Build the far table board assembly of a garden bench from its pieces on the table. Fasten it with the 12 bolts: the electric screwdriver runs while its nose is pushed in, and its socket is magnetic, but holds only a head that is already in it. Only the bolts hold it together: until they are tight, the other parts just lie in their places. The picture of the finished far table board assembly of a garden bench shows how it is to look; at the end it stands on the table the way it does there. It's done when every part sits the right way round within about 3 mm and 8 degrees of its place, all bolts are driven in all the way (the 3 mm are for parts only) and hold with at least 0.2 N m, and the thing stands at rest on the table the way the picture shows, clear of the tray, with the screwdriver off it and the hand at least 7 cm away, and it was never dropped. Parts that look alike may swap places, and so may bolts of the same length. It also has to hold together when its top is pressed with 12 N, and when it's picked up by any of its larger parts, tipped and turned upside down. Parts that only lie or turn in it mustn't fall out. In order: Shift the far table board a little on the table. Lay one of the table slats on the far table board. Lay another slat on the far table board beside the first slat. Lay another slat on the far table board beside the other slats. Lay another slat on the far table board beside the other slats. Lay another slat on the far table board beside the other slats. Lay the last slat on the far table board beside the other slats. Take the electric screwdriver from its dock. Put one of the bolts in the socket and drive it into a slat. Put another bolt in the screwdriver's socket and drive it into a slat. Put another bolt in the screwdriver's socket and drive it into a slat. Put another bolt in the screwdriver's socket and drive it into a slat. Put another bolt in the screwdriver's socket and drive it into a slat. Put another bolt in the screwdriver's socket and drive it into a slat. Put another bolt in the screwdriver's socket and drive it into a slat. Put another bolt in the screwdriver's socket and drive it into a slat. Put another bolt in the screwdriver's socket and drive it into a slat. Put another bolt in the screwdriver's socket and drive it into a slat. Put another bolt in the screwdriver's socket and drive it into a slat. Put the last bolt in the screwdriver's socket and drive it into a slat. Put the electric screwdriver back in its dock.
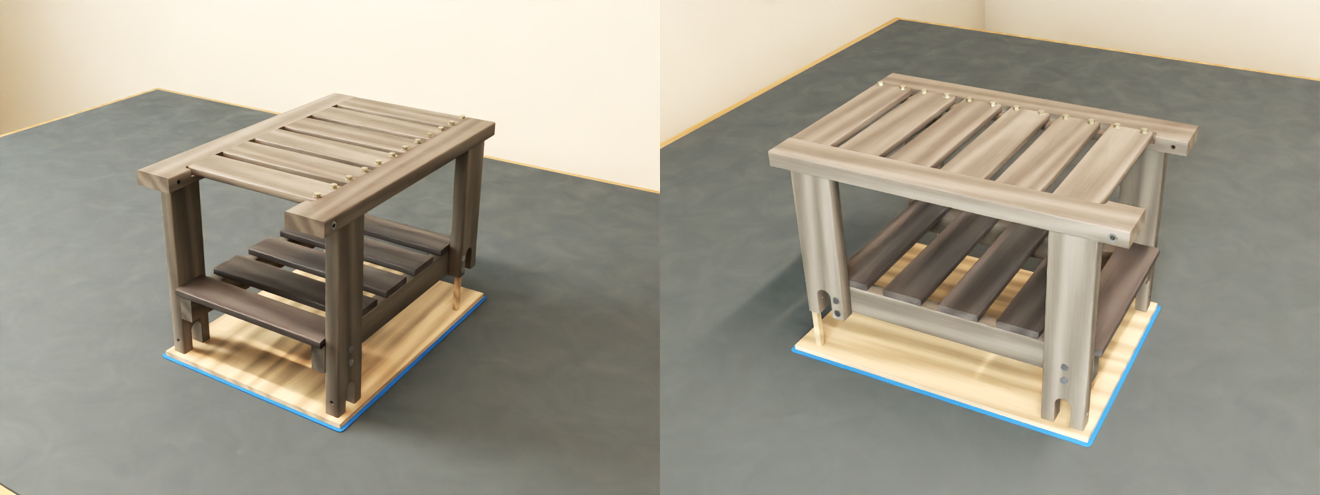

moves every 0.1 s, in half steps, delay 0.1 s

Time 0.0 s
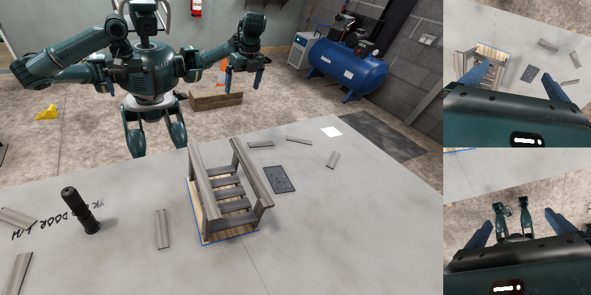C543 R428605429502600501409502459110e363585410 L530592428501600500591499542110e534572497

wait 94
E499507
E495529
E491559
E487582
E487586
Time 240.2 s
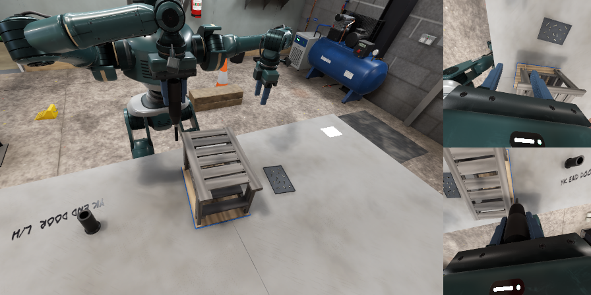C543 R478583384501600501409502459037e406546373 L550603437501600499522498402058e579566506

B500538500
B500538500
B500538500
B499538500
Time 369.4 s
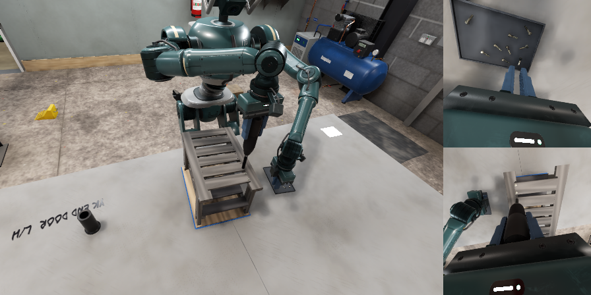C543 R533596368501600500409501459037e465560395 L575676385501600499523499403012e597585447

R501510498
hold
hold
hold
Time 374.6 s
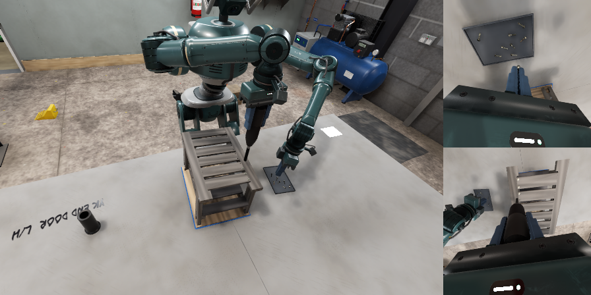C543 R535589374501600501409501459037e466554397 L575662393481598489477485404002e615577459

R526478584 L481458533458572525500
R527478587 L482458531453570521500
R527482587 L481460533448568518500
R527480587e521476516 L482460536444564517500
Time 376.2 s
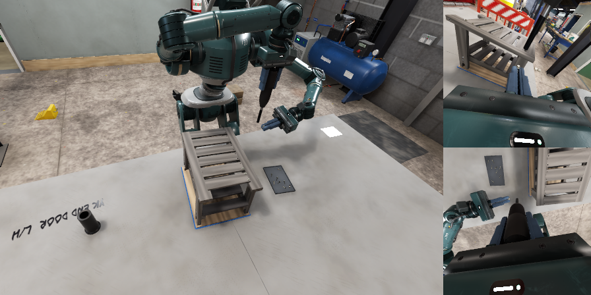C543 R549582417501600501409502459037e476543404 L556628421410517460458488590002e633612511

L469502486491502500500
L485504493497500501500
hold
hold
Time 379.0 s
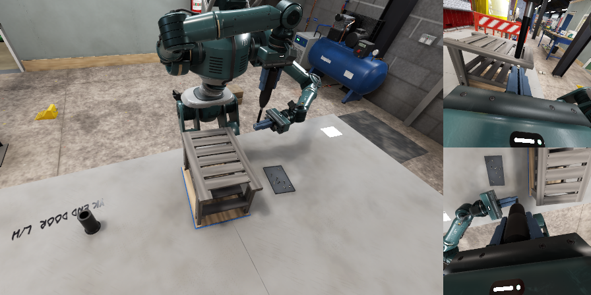C543 R549583417501600501409502459037e476543404 L549628418409511460459500591002e631617507

R494518508
R496516505 L500498500
R497512501e496500498
R500508500
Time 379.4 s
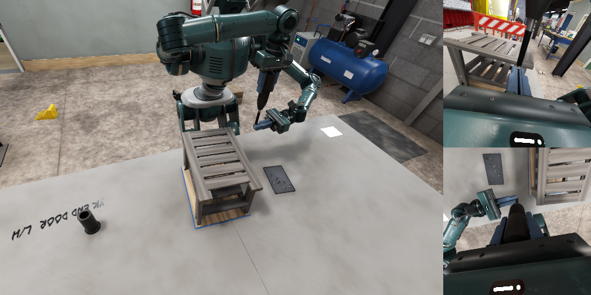C543 R548587419501600501409502459037e475544403 L548627418409511460459500591002e631616507

R500508500
R499510502
hold
R499506502
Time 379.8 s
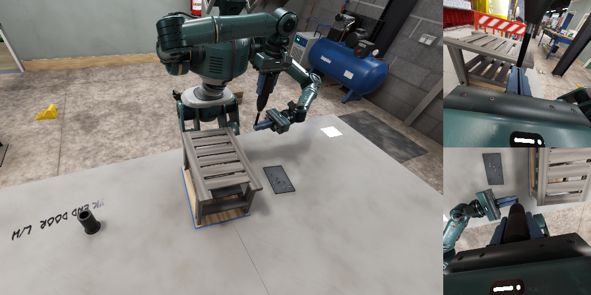C543 R548588419502600501409502459037e475544402 L549628418409511460459500591002e631616507

hold
hold
hold
hold
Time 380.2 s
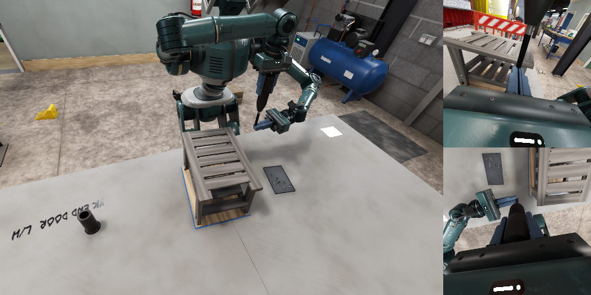C543 R548588419501600501409502459037e475544402 L549628418409511460460500591002e631616507

R500502500
R500500500
hold
R501500503
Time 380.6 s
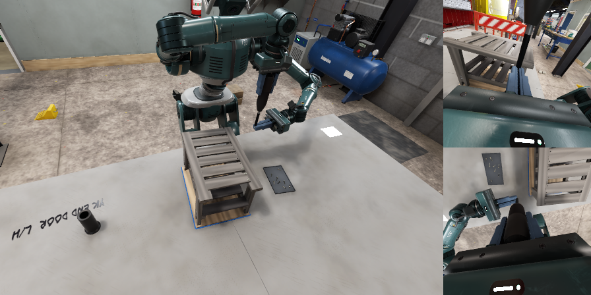C543 R548588419501600501409502459037e475544402 L549628418409511460460500591002e631616507

hold
hold
R500504500
hold
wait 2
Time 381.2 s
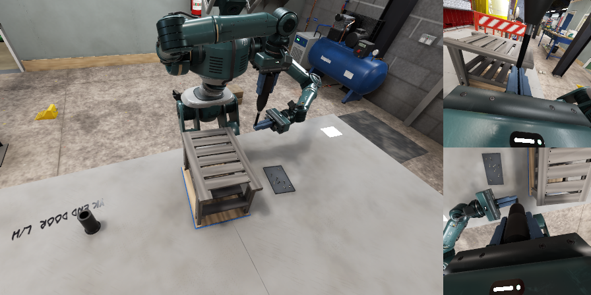C543 R548588419501600501409501459037e475544403 L549628418409511460459500591002e631616507

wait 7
R500500500
R500498500 L498498499500500500514
L498498499500500500510
R501500503
L499500502
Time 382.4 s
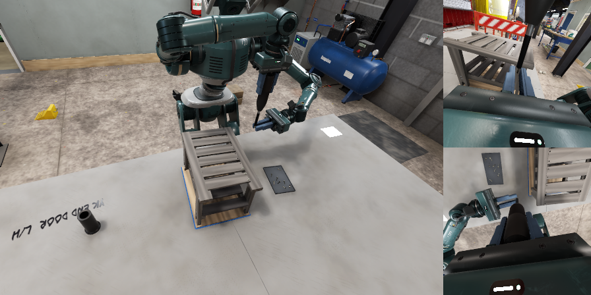C543 R548587419501600501409501459037e475544403 L548627418409511460459500591012e631616507

hold
hold
R500494500
R500488500
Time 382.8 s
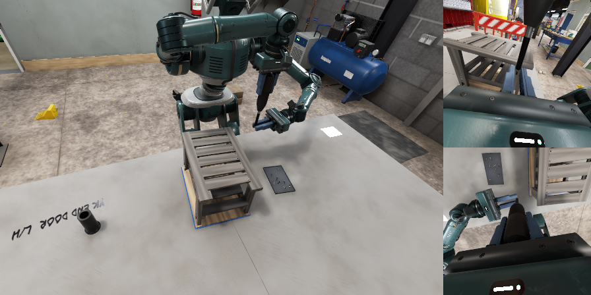C543 R548588419501600501409501459037e475544402 L548627418409511460459500591012e631616507

R500482500 L504502502
R500480500 L513500506
R500478500 L526500510503500499500
R499478497 L547508508512498499500
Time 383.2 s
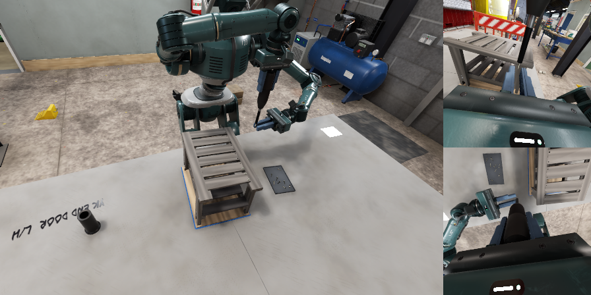C543 R548584419501600501409502459037e475543403 L550627419409511460459500591012e631616508

R495484487 L563522502527496494500
R486494463 L558538489551492488500
R478504442 L546552475573484480500
R472510426 L540558465580474477500
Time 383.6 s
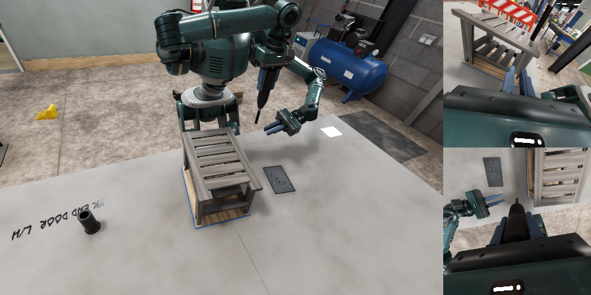C543 R546582413501600501409501459037e474543403 L562633419413529461454476586012e635609510

R470510421 L533558465580468477500
R469510418e467514490 L532558464579462476500
R471510419 L532558462573454474500
R471512419 L533556460569448469500
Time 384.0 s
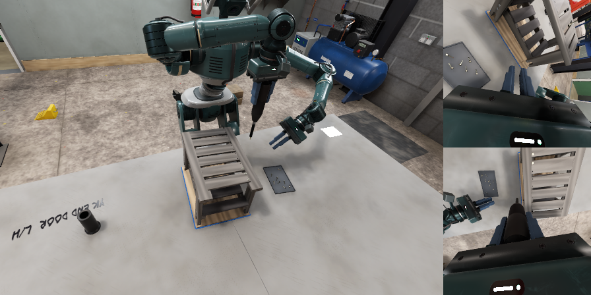C543 R540585396501600501409502459037e467547400 L570645411430565469429446546012e636597497

R472514422 L533556460565444468500e471450413
R474510427 L532554462559440467500
R477508435 L533552465551436464500
R484510453 L533552466544434461500
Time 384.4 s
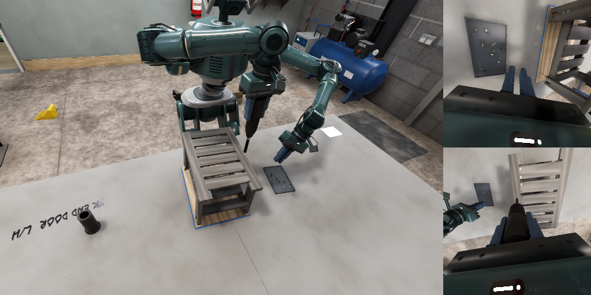C543 R534588379501600501409502459037e463551398 L576656402461590482410458486012e630587478

R490510474 L533550466538432460500
R494508489 L532554464531438461500
L530558463521450468500
R500500500 L520558474511472481500
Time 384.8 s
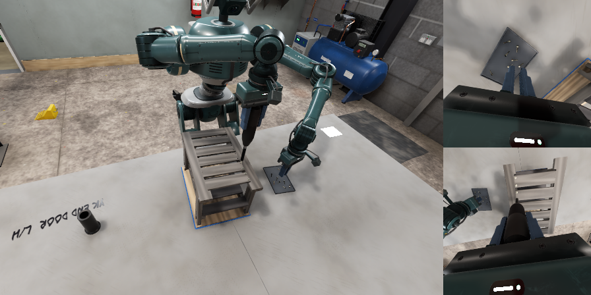C543 R531591373501600501409502459037e462553397 L583667394495600497422494438012e616585460

L509550489
L502530496
L498512499
L497504501
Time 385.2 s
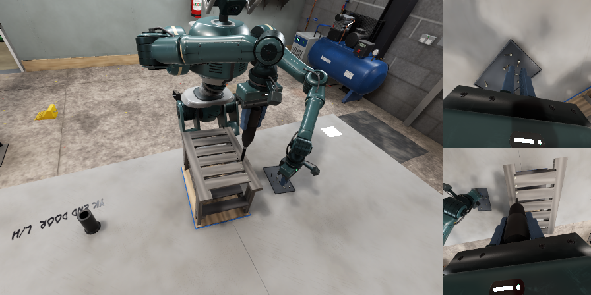C543 R532591373501600501409502459037e462553397 L585676391501600499427500432012e608591454

hold
L499502502
hold
hold
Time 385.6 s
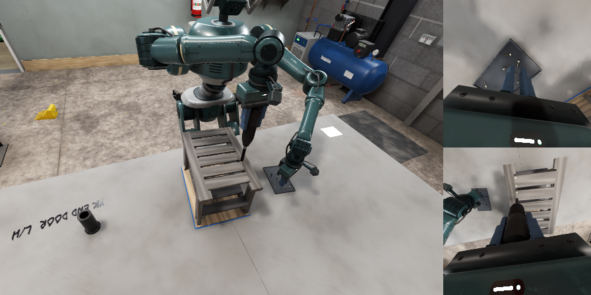C543 R531591373501600501409502459037e462553397 L584676391500600499427500432012e608591454

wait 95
R499498502
R498500505
R497502507
hold
R500500500
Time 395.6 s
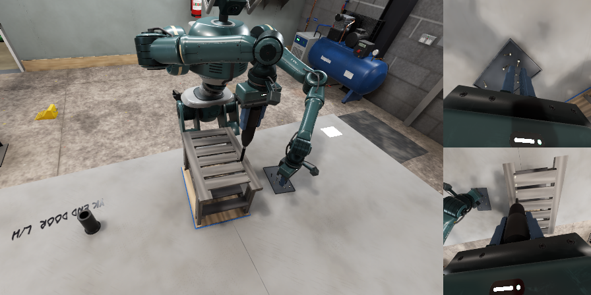C543 R531592374501600501409501459037e461553397 L584676391500600499427500432012e608591454

R500502500
R500502500
R500502500
hold
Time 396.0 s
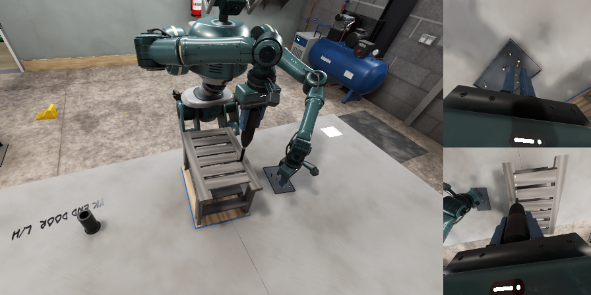C543 R531593374501600501409502459037e461554396 L584676391500600499427500432012e608591454

hold
hold
hold
R500498500
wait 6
R499498502
R499502502
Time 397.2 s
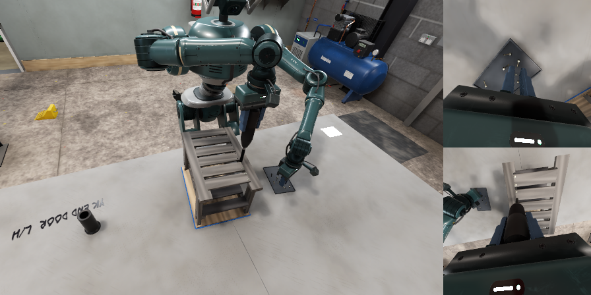C543 R531593374501600501409502459037e461554396 L584676391500600499427500432012e608591454

R498506499
R498510499
R500510500
R500512500
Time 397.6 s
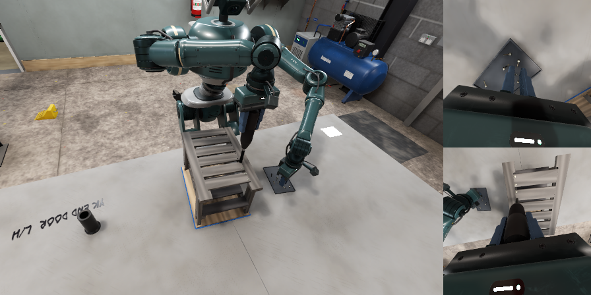C543 R531594374502600501409502459037e460555396 L584676391500600499427500432012e608591454

hold
hold
hold
hold
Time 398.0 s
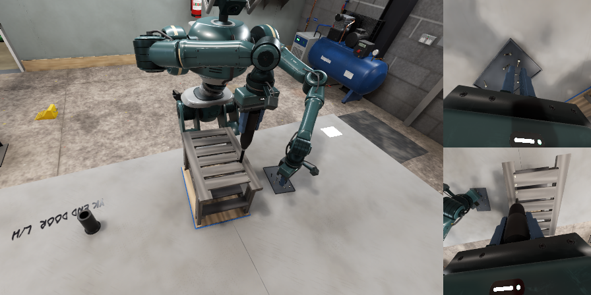C543 R531595374502600501409502459037e460555396 L584676391500600499427500432012e608591454

hold
R500508500e501520494
R500510500
hold
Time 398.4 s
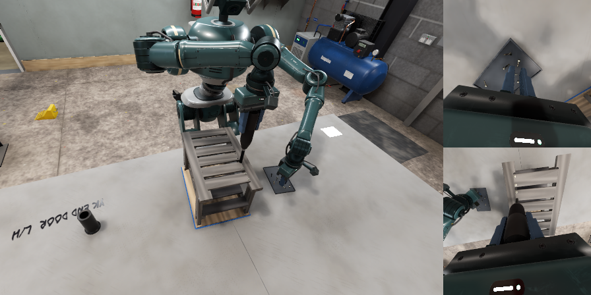C543 R531595374502600501409502459037e461556395 L584676391500600499427500432012e608591454

hold
hold
hold
hold
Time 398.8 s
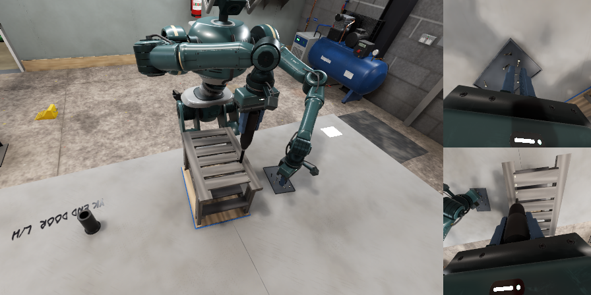C543 R531595374502600501409502459037e461557395 L584676391500600499427500432012e608591454

R500510500
hold
hold
hold
